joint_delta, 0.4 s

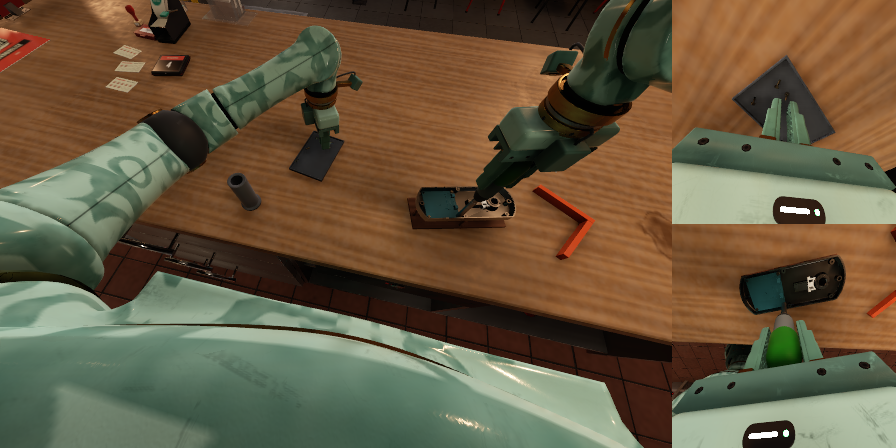R joints 101 49 -81 120 135 -121 -83, 444 -196 177, -1 0 -100, 28 -96 0, 35. L joints 73 19 -59 72 99 -122 -155, 598 144 30, 0 0 -100, -87 -50 0, 10. Torso joints 231. Base. Camera 172 13 481, 40 9 -91, 23 -97 0

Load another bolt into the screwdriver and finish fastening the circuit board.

R507500500499507496503490 L499500500500498501499500 B500500500
